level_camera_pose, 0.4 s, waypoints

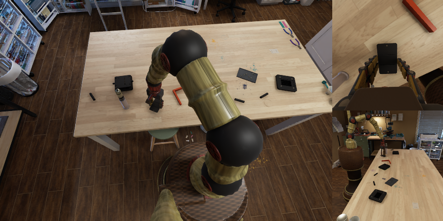R -65 902 462, -2 100 -1, 91 1 -41, 62. Base. Camera 958, 0 91 42, 100 0 0
R484726365498600499591501459062 B500500500

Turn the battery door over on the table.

R490723360501599489599501511057 B500501500
